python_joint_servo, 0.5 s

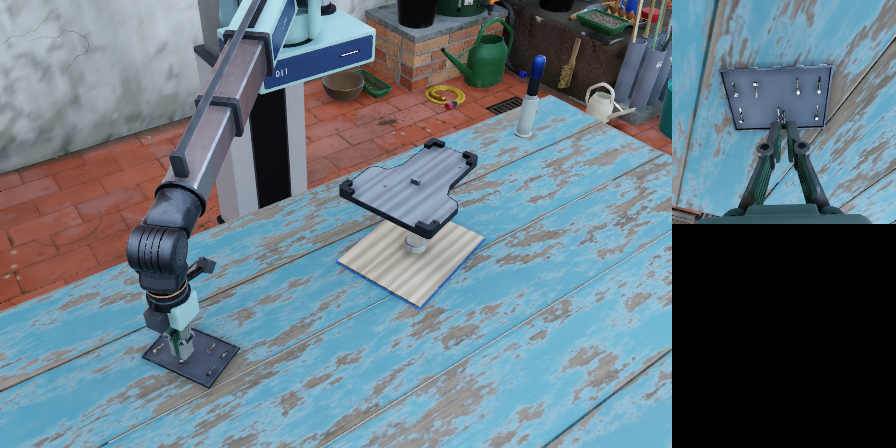R joints 43 82 191 191 0 -81 -163, 666 -571 51, 1 -2 -100, 86 50 0, 6. Torso joints 665. Base. Camera 1348 -706 878, -63 42 -65, 55 83 0
arm.servo_j([0.746, 1.432, 0.191, 0.191, -0.005, -1.412, -2.842])
arm.gripper.move(0.006)
torso.move(0.665)
base.move(0.000, 0.000, 0.000)

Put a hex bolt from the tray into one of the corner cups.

arm.servo_j([0.718, 1.444, 0.184, 0.184, -0.052, -1.417, -2.796])
arm.gripper.move(0.005)
